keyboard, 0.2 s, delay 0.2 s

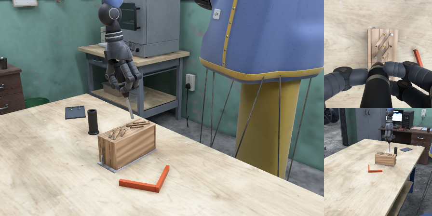R -132 347 1052, 15 99 -5, 72 -14 -68, 16, tips 0 -24 159, 15 16 158, -15 13 160. Base. Camera 593, 0 37 93, 100 0 0

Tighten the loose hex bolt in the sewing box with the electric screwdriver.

> d7 w1 k1 q8 j1 x15
